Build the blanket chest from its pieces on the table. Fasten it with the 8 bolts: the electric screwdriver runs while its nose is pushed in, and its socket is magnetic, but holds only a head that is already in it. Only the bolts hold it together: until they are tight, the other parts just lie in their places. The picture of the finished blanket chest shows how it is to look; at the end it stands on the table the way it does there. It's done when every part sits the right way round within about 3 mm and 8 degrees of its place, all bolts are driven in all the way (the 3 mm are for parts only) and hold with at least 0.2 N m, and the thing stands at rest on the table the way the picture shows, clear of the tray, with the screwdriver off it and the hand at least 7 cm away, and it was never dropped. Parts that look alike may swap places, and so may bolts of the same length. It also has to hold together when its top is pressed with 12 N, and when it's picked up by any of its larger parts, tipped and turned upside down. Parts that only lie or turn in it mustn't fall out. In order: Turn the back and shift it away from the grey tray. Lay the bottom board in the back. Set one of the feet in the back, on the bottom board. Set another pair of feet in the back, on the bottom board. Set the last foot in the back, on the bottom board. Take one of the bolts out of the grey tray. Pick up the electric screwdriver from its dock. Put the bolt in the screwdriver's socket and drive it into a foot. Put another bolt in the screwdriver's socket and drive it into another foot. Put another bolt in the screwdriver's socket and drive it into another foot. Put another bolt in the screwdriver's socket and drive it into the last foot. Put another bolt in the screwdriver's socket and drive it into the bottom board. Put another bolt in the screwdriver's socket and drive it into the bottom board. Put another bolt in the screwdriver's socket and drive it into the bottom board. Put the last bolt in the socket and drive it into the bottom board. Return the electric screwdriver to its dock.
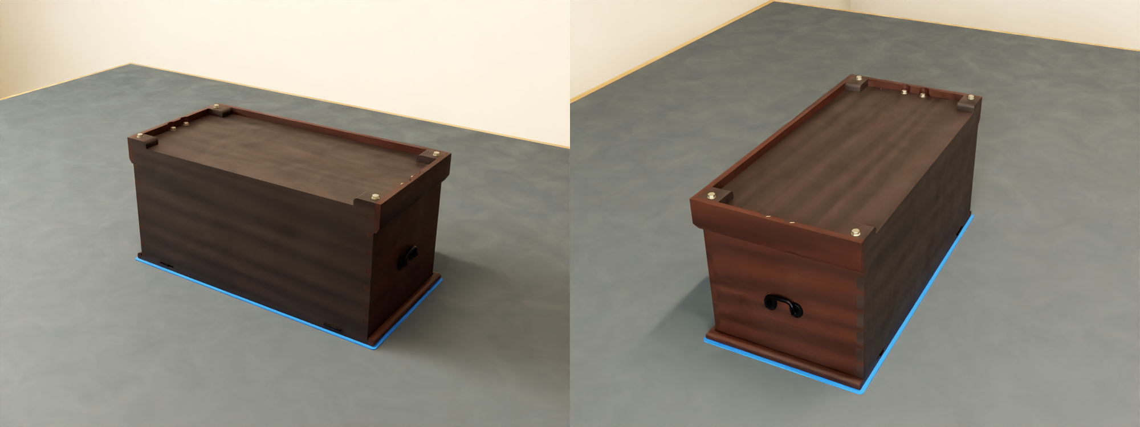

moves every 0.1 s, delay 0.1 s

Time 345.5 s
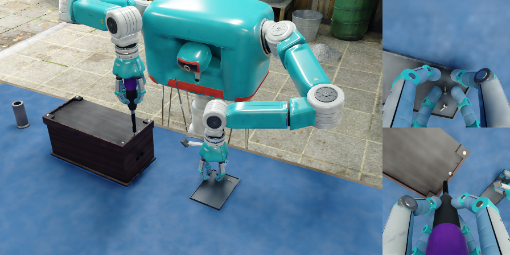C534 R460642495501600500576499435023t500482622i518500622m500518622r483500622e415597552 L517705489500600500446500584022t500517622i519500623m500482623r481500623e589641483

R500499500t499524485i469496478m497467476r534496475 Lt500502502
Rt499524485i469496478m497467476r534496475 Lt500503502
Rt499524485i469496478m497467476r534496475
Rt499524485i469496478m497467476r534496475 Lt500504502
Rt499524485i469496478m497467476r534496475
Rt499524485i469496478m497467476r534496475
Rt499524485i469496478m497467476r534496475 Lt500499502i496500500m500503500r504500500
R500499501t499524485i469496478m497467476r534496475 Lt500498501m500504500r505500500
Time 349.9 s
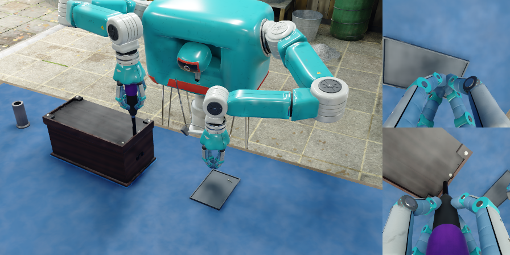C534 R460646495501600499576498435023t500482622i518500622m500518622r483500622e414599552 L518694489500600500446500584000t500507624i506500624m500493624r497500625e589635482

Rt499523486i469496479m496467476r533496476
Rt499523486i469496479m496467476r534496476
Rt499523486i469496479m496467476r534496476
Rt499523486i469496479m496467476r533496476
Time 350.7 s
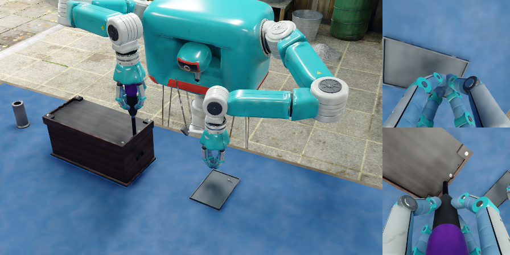C534 R460646495501600499576498436023t500482622i518500622m500518622r482500622e414600552 L518694489500600500446500584000t500507624i506500624m500493624r497500625e589635482

Rt499523486i469496478m496467475r533496476
Rt499523486i469496478m496467475r533496476
Rt499523486i469496478m496467475r533496476
Rt499523486i469496479m496467476r533496477
Rt499523486i469496479m496467476r533496477
Rt499523486i469496479m496467476r533496477
Rt499523486i469496478m496467475r533496476
Rt499523486i469496478m496467475r533496476
Rt499523486i469496478m496467475r533496476
Rt499523486i469496479m496467476r533496477
Rt499523486i469496479m496467476r533496477
Rt499523486i469496479m496467476r533496477
Rt499523486i469496478m496467475r533496476
Rt499523486i469496478m496467475r533496476
Rt499523486i469496478m496467475r533496476
Rt499523486i469496479m496467476r533496477
Rt499523486i469496479m496467476r533496477
Rt499523486i469496479m496467476r533496477
Rt499523486i469496478m496467475r533496476
Rt499523486i469496478m496467475r533496476
Rt499523486i469496478m496467475r533496476
Rt499523486i469496479m496467476r533496477
Rt499523486i469496479m496467476r533496477
Rt499523486i469496479m496467476r533496477
Rt499523486i469496478m496467475r533497476
Rt499523486i469496478m496467475r533497476
Rt499523486i469496478m496467475r533497476
Rt499523486i469496479m496467476r533497477
Rt499523486i469496479m496467476r533497477
Rt499523486i469496479m496467476r533497477
Rt499523486i469496478m496467475r533497476
Rt499523486i469496478m496467475r533497476
R500502501t499523486i469496478m496467475r533497476 L499497500500498500500
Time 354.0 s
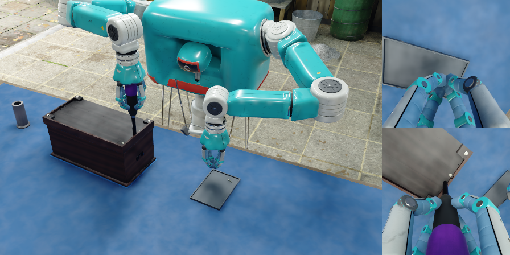C534 R460646495501600499576498435023t500482622i518500622m500518622r482500622e414600552 L518694489500600500446500584000t500507624i506500624m500493624r497500625e589635482

R500501500t499523486i469496479m496467476r533497477 L498496500501495501500
R500497500t499523486i469496479m496467476r533497477 L495494499502490502500e499496499
R500492501499500499500t499523486i469496478m496467475r533497476 L493492499502482503500
R498486503497500496500t499523486i469496479m496467476r534497476 L489488498503475503500
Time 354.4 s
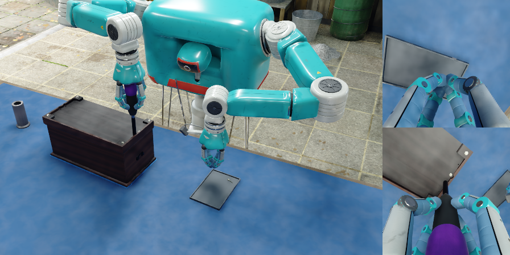C534 R459645495501600499576499435023t500482622i518500622m500518622r482500622e414599552 L516693489499600502439498579000t500507624i506500624m500493624r497500625e589634482

R496478506494500492500t499524485i469496478m496467475r535497474 L486485498505470504500
R493476510490499487500t499524485i469496478m496467475r534497474 L485484498506467504500
R490480513485499481500t499524484i469496478m496467475r534497474e454505533 L485485498507465503500
R488486515482500476500t499524485i469496479m496467476r534497475 L484485498508464503500
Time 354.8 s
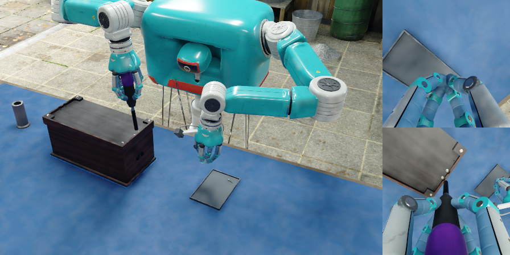C534 R458638497513599490575484436023t500482622i518500622m500518622r482500622e406598557 L511688487492599507412490546000t500507624i506500624m500493624r497500625e587633482

R490493516480500473500t499524485i469496479m496467476r534497475 L484485498509465503500
R493499513480500473500t499524485i469496479m496467476r534497475 L484484498510465502500
R497505509482500476500i469496478m496467475r535497474 L484484498510465501500
R500508504486500481500t499524485i469496478m496467476r535497474 L485485497511465500500
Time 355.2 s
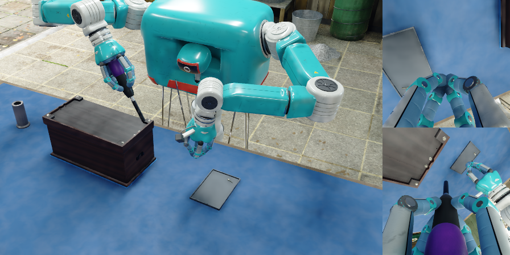C534 R454635502548580463560440448023t500482622i518500622m500518622r482500622e384609576 L503681486483598514402484492000t500507624i506500624m500493624r497500625e585634481

R503508501491500488500t499524485i469496479m496467476r534497475 L485485497512466500500
R504505500495500493500t499524485i469496478m496467476r534497475e495511507 L485485497513466500500
R503502500497500497500t499524485i469496478m496467476r534497475 L485485497513466499500e492494499
R502500501t499524485i469496478m496467476r535497474e500502500 L484484498514466498500
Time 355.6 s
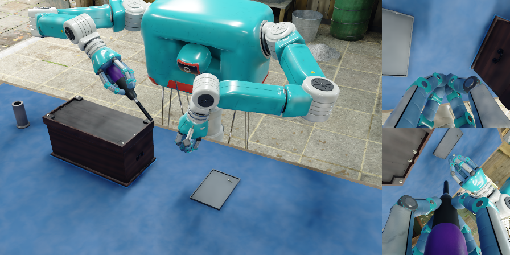C534 R455639502563562452546421459023t500482622i518500622m500518622r482500622e378620583 L496675485474595520420491441000t500507624i506500624m500493624r497500625e581633481

Rt499524485i469496478m496467476r535497474 L484482498514467498500
Rt499524485i469496479m496467476r534497475 L485487498516468497500
Rt499524485i469496478m496467476r534497475 L484484497516468497500
Rt499524485i469496479m496467476r534497475 L485485499516470496500
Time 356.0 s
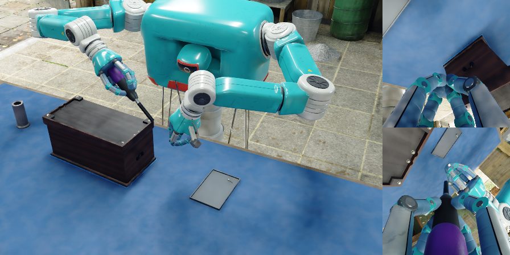C534 R456639502563561452545421459023t500482622i518500622m500518622r482500622e378620584 L488668483465590527464514408000t500507624i506500624m500493624r497500625e576631480

Rt499524485i469496478m496467476r535497474 L487486499514474496500
Rt499524485i469496478m496467476r535497474 L490489499512479497500
Rt499524485i469496478m496467476r534497474 L493492499508486498500
Rt499524485i469496478m496467476r534497475 L496495500505492499500
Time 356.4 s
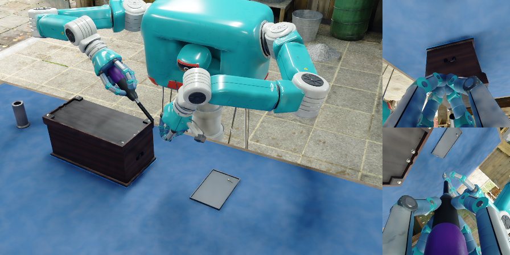C534 R456639502563561452545421459023t500482622i518500622m500518622r482500622e378620584 L482663482460586531500534406000t500507624i506500624m500493624r497500625e573629480

Rt499524485i469496479m496467476r534497475 L499497501502496499500
Rt499524485i469496478m496467476r534497474
Rt499524485i469496478m496467476r535497474
Rt499524485i469496478m496467476r534497474
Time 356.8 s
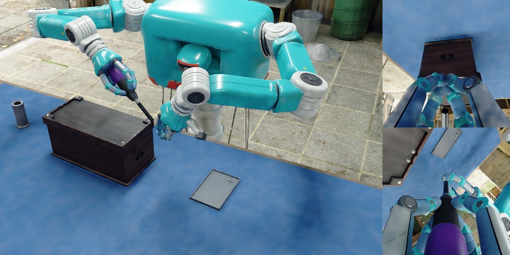C534 R456639502563561452545421459023t500482622i518500622m500518622r482500622e378620584 L481662482459586531505537407000t500507624i506500624m500493624r497500625e573629480

Rt499524485i469496479m496467476r534497475
Rt499524485i469496479m496467476r534497475
Rt499524485i469496478m496467476r534497474
Rt499524485i469496478m496467476r535497474
Rt499524485i469496478m496467476r534497474
Rt499524485i469496479m496467476r534497475
Rt499524485i469496479m496467476r534497475
Rt499524485i469496478m496467476r534497474
Rt499524485i469496478m496467476r535497474
Rt499524485i469496478m496467476r534497474
Rt499524485i469496479m496467476r534497475
Rt499524485i469496479m496467476r534497475
R499504493504497497500t499524485i469496478m496467476r534497474
R497512480510493492500t499524485i469496478m496467476r535497474
R499514480510493491500t499524485i469496478m496467476r535497474
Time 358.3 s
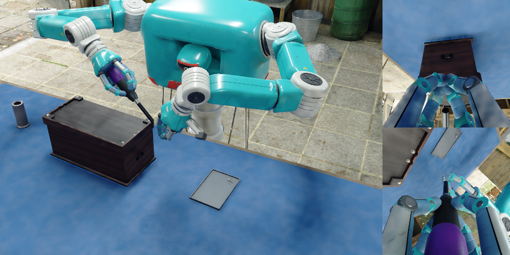C534 R456640501565561454545421458023t500482622i518500622m500518622r482500622e379622582 L481662483459586531505537407000t500507624i506500624m500493624r497500625e573629480

R503508490t499524485i469496478m496467476r534497474
R505501499t499524485i469496479m496467476r534497475
R504500501t499524485i469496479m496467476r534497475
R503500500t499524485i469496478m496467476r534497474
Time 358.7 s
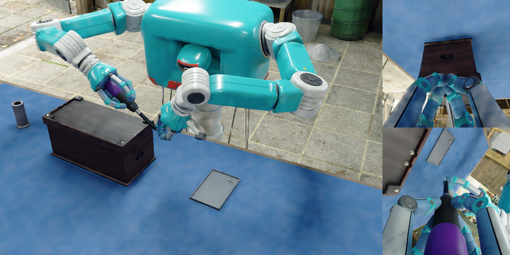C534 R456645496572559464541421454023t500482622i518500622m500518622r482500622e382628576 L481662482459586531505537407000t500507624i506500624m500493624r497500625e573629480

R502499499t499524485i469496478m496467476r534497474
R502498501507506497500t499524485i469496479m496467477r534497475
R501498501518515491500i469496478m496467476r534497475
R501498501525520488500i469496478m496467476r534497475e499489501
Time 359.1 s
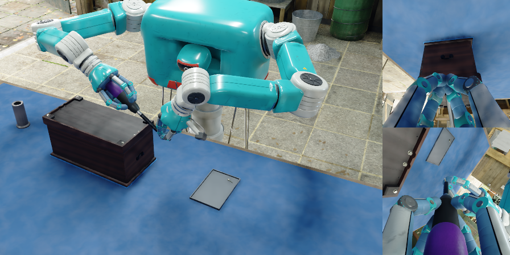C534 R457645495572559463535424445023t500482622i518500622m500518622r482500622e382627576 L481663482459586531505537407000t500507624i506500624m500493624r497500625e573629480

R501499501526521487500t499524485i469496479m496467477r534497475
R501498501526522487500i469496478m496467476r534497475
R501498501526522487500t499524484i469496478m496467476r534497475
R501499501526522487500t499524484i469496478m496467476r534497475
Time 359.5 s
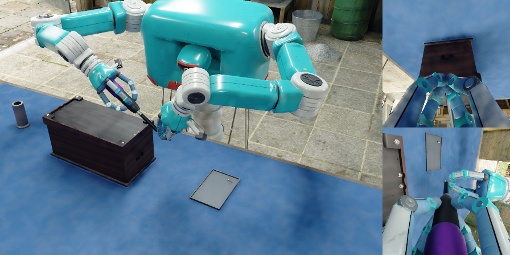C534 R457645495572559463498449414023t500482622i518500622m500518622r482500622e382622576 L481662482459586531505537407000t500507624i506500624m500493624r497500625e573629480

R501499501526521487500i469496478m496467476r534497475e501488500
R503497500514510495500t499524484i469496478m496467476r534497475
R505494499494492509500t499524484i469496478m496467476r534497475
R506494498482479517500t499524485i469496479m496467477r534497476
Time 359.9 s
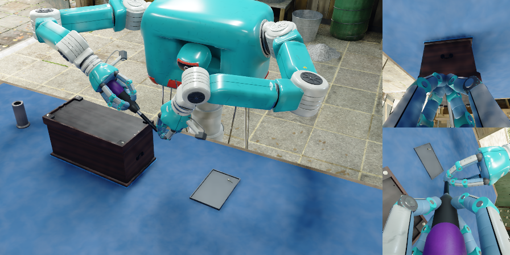C534 R458645495570561464475474407023t500482622i518500622m500518622r482500622e383618575 L481662482459586531505537407000t500507624i506500624m500493624r497500625e573629480

R506492497479475519500t499524485i469496479m496467477r534497476
R506492497479475519500t499524484i469496478m496467476r534497475
R506492498479474518500t499524484i469496478m496467476r534497475
R504494499485480513500t499524485i469496479m496467477r534497475
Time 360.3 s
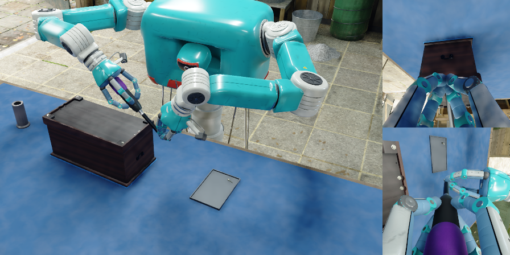C534 R459643493565569468513448415023t500482622i518500622m500518622r482500622e386617571 L481663482459586531505537407000t500507624i506500624m500493624r497500625e573629480

R502497500493490506500t499524485i469496479m496467477r534497476
R501497501t499524485i469496479m496467477r534497475e501496499
R499496502t499524485i469496479m496467477r534497475
Rt499524485i469496479m496467477r534497475
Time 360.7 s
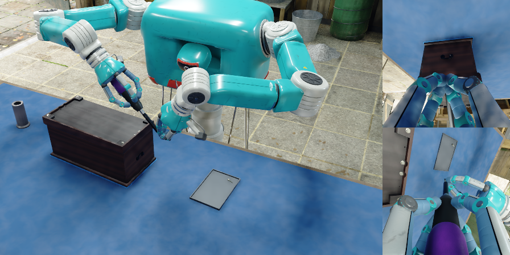C534 R460642493563572470534440427023t500482622i518500622m500518622r482500622e388616569 L481663482459586531505537407000t500507624i506500624m500493624r497500625e573629480

Rt499524484i469496478m496467476r534497474
Rt499524484i469496478m496467476r534497474
Rt499524484i469496478m496467476r534497474
Rt499524485i469496479m496467477r534497475
Rt499524485i469496479m496467477r534497475
R500497501t499524485i469496479m496467477r534497475
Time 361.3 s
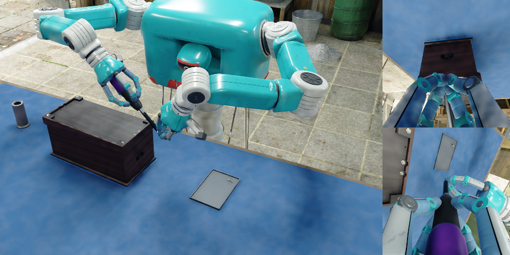C534 R460641493563572470534440427023t500482622i518500622m500518622r482500622e388616569 L481662482459586531505537407000t500507624i506500624m500493624r497500625e573629480

Ri469496478m496467476r534497474
R499497502t499524484i469496478m496467476r534497474
Rt499524484i469496478m496467476r534497474
Rt499524485i469496479m496467477r534497475
Rt499524485i469496479m496467477r534497475
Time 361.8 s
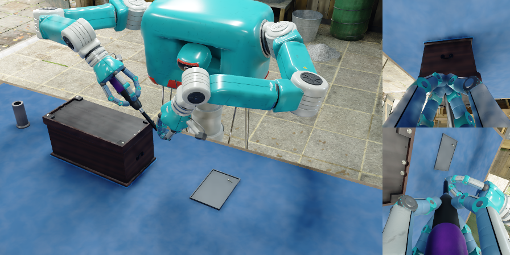C534 R459641493563572470534440427023t500482622i518500622m500518622r482500622e388616569 L481662482459586531505537407000t500507624i506500624m500493624r497500625e573629480

Rt499524485i469496479m496467477r534497475
R499497502499500499500t499524484i469496478m496467476r534497474
R496497503498500498500t499524484i469496478m496467476r534497474
R490497506497500495500i469496478m496467476r534497474
R485498509495501492500t499524485i469496479m496467477r534497475
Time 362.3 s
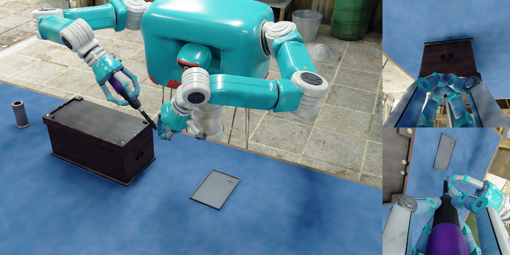C534 R457641494565569469532437429023t500482622i518500622m500518622r482500622e385618572 L481662482459586531505537407000t500507624i506500624m500493624r497500625e573629480

R485498510495501491500t499524485i469496479m496467477r534497475
R488499509495500493500t499524485i469496479m496467477r534497475
R494499505497500496500i469496478m496467476r535497474
R498498502i469496478m496467476r534497474
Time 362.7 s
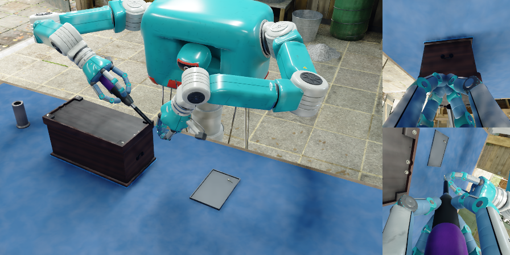C534 R452641497572559463524430433023t500482622i518500622m500518622r482500622e380623579 L481662482459586531505537407000t500507624i506500624m500493624r497500625e573629480

Rt499524485i469496479m496467477r534497475
Rt499524485i469496479m496467477r534497475
Rt499524485i469496479m496467477r534497475
Ri469496478m496467476r534497474
Ri469496478m496467476r534497474
Rt499524485i469496479m496467477r534497475
Rt499524485i469496479m496467477r534497475
Rt499524485i469496479m496467477r534497475
Rt499524484i469496478m496467476r534497474
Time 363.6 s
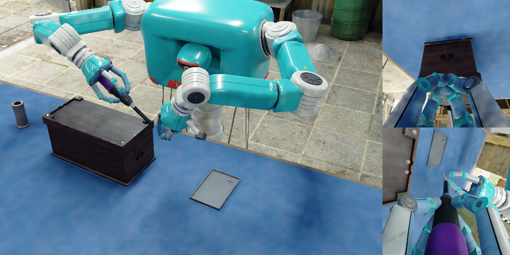C534 R452641497572559464524430433023t500482622i518500622m500518622r482500622e380624579 L481662482459586531505537407000t500507624i506500624m500493624r497500625e573629480

Rt499524484i469496478m496467476r534497474
Rt499524485i469496479m496467477r534497475
Rt499524485i469496479m496467477r534497475
Rt499524485i469496479m496467477r534497475
Ri469496478m496467476r534497474
R500499500501499500500t499524484i469496478m496467476r534497474
R500507488508495495500t499524485i469496479m496467477r534497475
R501514475515491489500t499524485i469496479m496467477r534497475
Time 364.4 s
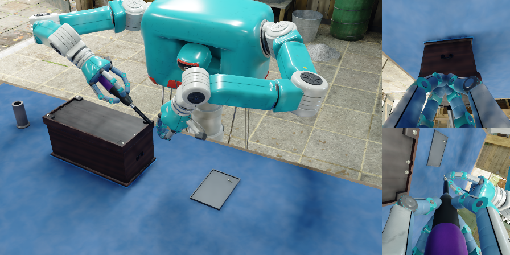C534 R452641497572560464525430433023t500482622i518500622m500518622r482500622e380624579 L481662482459586531505537407000t500507624i506500624m500493624r497500625e573629480

R504513480512493491500t499524485i469496479m496467477r534497475
R506505493i469496478m496467476r534497474
R505500501t499524484i469496478m496467476r534497474
R504500501t499524485i469496479m496467477r534497475
